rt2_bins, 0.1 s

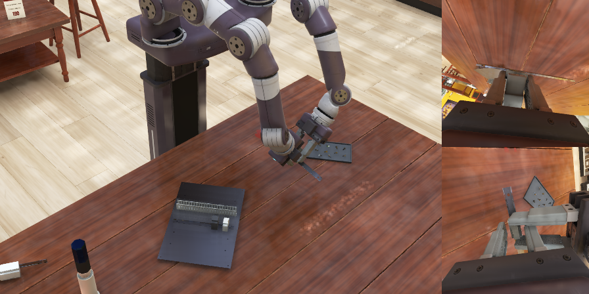R 439 -3 100, -15 61 -78, 10 79 60, 34. L 441 1 110, -13 -61 -78, 99 1 -17, 37. Base. Camera 1261 -1045 1218, -57 52 -64, 67 75 1

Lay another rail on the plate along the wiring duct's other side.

0 128 128 128 128 127 128 162 128 128 128 128 128 128 177 128 128 128
